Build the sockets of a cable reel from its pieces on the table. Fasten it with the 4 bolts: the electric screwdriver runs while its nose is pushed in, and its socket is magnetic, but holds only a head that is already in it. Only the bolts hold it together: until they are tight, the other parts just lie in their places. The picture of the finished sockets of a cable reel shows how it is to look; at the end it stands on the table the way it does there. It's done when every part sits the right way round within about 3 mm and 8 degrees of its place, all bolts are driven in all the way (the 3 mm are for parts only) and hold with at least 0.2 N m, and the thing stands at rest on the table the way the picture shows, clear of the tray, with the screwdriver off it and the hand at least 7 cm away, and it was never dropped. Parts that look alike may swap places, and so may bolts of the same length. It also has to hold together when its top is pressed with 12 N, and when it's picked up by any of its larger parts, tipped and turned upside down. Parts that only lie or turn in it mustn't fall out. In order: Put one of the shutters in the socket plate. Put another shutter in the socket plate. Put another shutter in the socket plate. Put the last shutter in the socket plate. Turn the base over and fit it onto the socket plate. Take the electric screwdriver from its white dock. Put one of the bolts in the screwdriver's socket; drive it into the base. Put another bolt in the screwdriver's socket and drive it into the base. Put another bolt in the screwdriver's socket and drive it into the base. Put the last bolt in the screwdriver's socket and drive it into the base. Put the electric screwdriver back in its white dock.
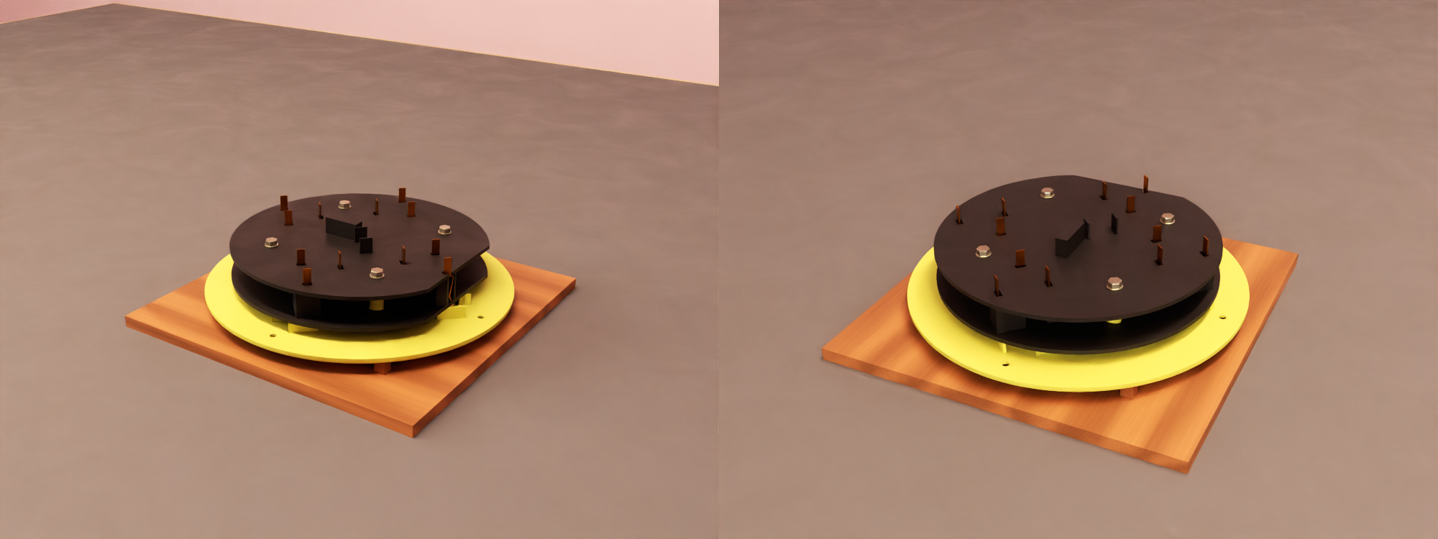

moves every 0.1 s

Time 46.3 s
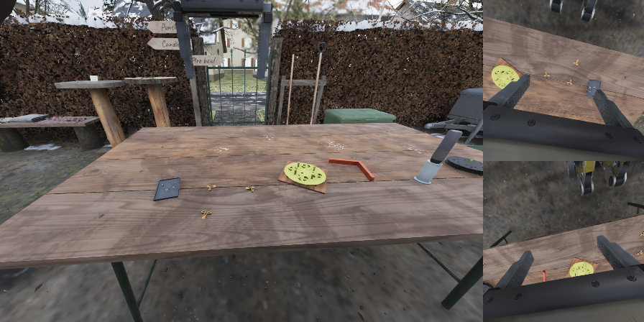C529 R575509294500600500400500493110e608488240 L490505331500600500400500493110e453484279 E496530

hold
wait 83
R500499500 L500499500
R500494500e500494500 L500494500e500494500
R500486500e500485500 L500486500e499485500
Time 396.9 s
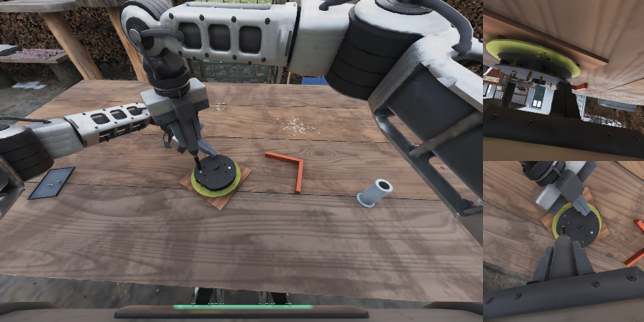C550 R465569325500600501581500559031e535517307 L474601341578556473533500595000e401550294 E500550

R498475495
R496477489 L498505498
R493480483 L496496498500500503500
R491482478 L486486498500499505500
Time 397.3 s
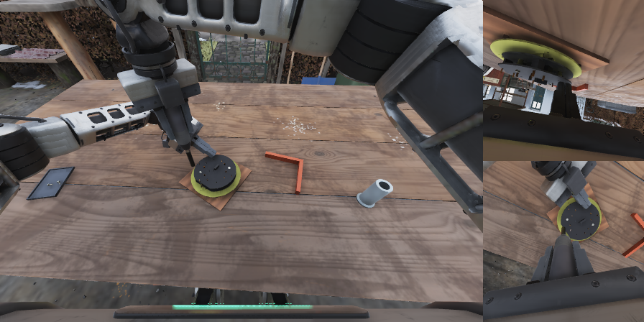C550 R462559318500600501581500559031e534511305 L473600340577558473532501595000e400549293 E500550

R490483473 L470479495499497508500
R491486475 L456481491498496511507
R494491482 L449486490498495513500
R497494489 L448489491498494513500
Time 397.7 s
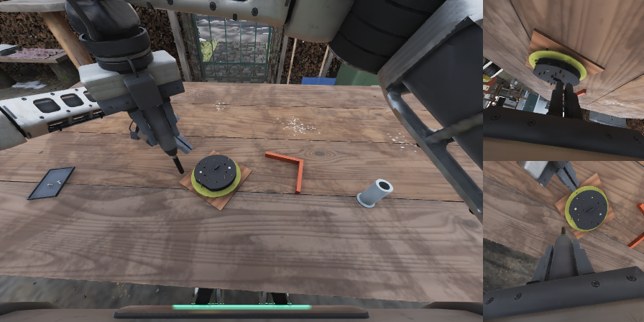C550 R459554309500600501581500559031e531507303 L453592337568570477524508597004e389539286 E500550

L449492491498494513500
L449494491498494513504
R500500500 L447496491499494513500
L446499491499493513500
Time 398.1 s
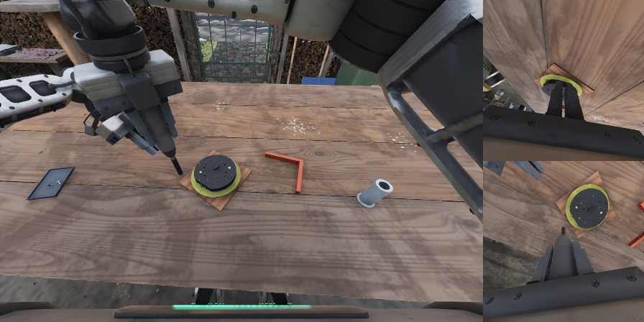C550 R459553308500600500581500559031e531507303 L430589332555582482512514598006e380533276 E500550

L446500491499493513500
L446502491500493513504
L445503491500493513500
L445504491500493513500
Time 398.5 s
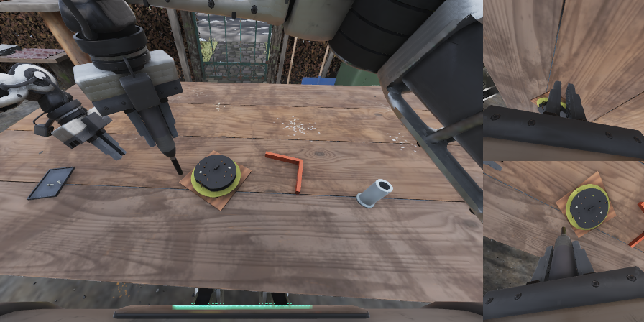C550 R459553308500600501581500559031e531507303 L408590329541590486500516599010e374531266 E500550

L445505491501492513500
L445507491501492512504
L445509491502492512500
L446511491502492512504
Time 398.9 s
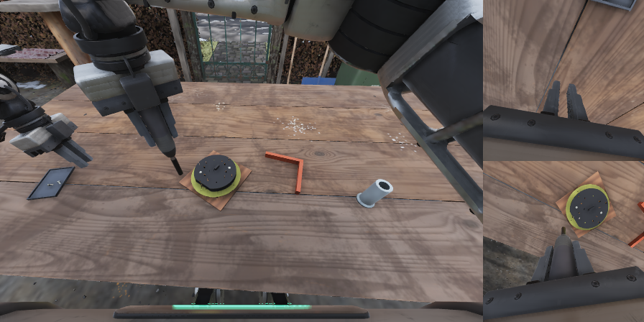C550 R459554308500600501581500559031e531507303 L381593324523597493483512598018e371531257 E500550

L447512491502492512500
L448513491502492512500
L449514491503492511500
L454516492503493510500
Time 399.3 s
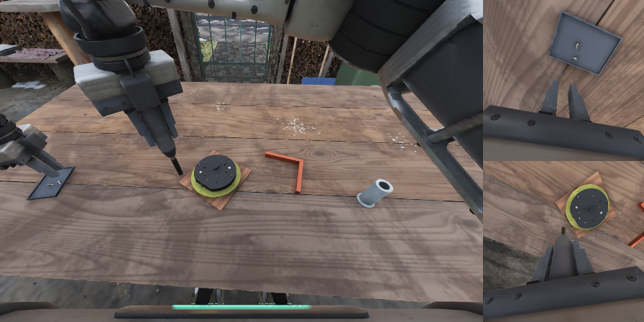C550 R459554308500600501581500559031e531507303 L358599319507600498469504595018e369531252 E500550

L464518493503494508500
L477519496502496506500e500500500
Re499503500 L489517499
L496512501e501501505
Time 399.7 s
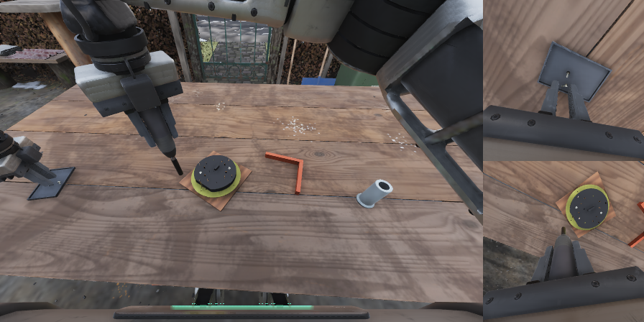C550 R459554308500600501581500559031e531507303 L349607318500600500465500594018e369533251 E500550

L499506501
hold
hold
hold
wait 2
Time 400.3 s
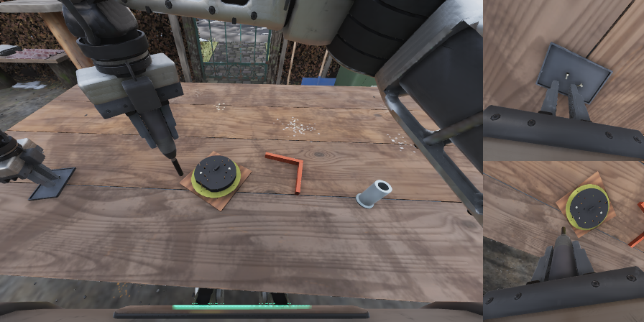C550 R459555308500600501581500559031e531508303 L349609318500600500465500594018e369533252 E500550

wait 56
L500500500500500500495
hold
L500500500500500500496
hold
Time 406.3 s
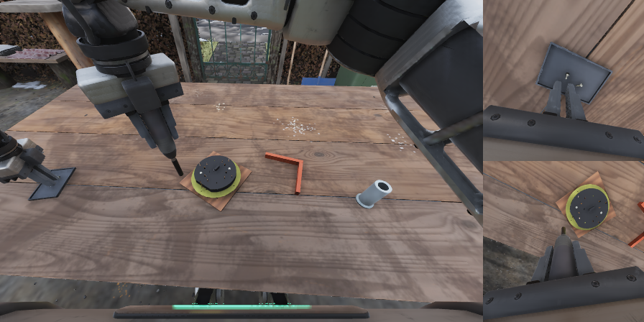C550 R459555308500600501581500559031e531508303 L349609318500600500465500594010e369533252 E500550

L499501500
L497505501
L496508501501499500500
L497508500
